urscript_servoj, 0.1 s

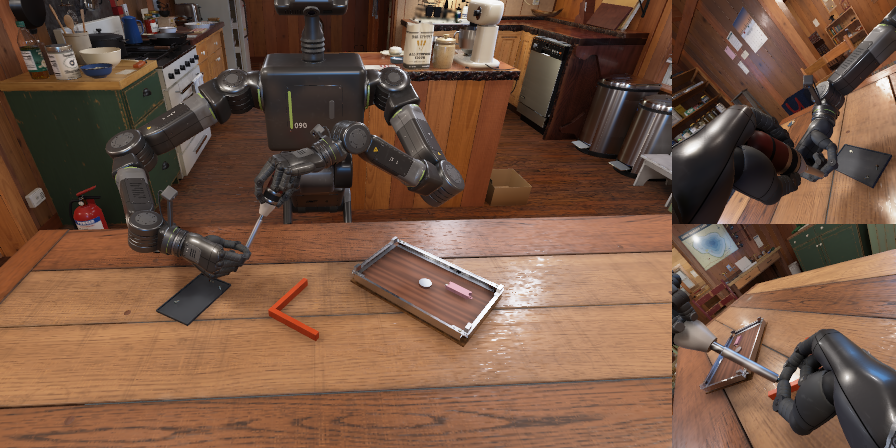R joints 59 55 -69 83 148 -52 -15, 478 -156 126, -45 81 -39, 87 49 0, 0, tips 18 40 106, 19 51 108, 7 45 63, -10 43 56, -22 42 51. L joints 58 20 -51 116 49 -56 13, 445 -102 244, 25 -48 -84, -38 75 -54, 28, tips 15 -24 124, 23 -66 125, 6 -67 125, -10 -43 56, -22 -42 51. Torso joints 251. Base. Camera 1194 1 658, -84 5 -54, 5 100 0
servoj([1.0285, 0.9573, -1.2115, 1.4423, 2.5766, -0.9150, -0.2643]) # right
rq_move(255) # right
set_thumb([0.018, 0.040, 0.106]) # right
set_index([0.019, 0.051, 0.108]) # right
set_middle([0.007, 0.045, 0.063]) # right
set_ring([-0.010, 0.043, 0.056]) # right
set_little([-0.022, 0.042, 0.051]) # right
servoj([1.0053, 0.3544, -0.8922, 2.0323, 0.8631, -0.9699, 0.2315]) # left
rq_move(182) # left
set_thumb([0.015, -0.024, 0.124]) # left
set_index([0.023, -0.066, 0.125]) # left
set_middle([0.006, -0.067, 0.125]) # left
set_ring([-0.010, -0.043, 0.056]) # left
set_little([-0.022, -0.042, 0.051]) # left
set_torso([0.251])
set_base([0.000, 0.000, 0.0000])

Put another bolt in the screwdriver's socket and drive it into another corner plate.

servoj([1.0285, 0.9574, -1.2111, 1.4440, 2.5772, -0.9144, -0.2640]) # right
set_thumb([0.020, 0.056, 0.095]) # right
set_index([0.022, 0.036, 0.097]) # right
set_middle([0.007, 0.044, 0.063]) # right
set_little([-0.021, 0.042, 0.051]) # right
servoj([1.0053, 0.3489, -0.8951, 2.0316, 0.8565, -0.9725, 0.2354]) # left
rq_move(221) # left
set_thumb([0.018, -0.055, 0.114]) # left
set_index([0.021, -0.050, 0.120]) # left
set_middle([0.006, -0.054, 0.120]) # left
set_base([0.000, 0.000, -0.0001])
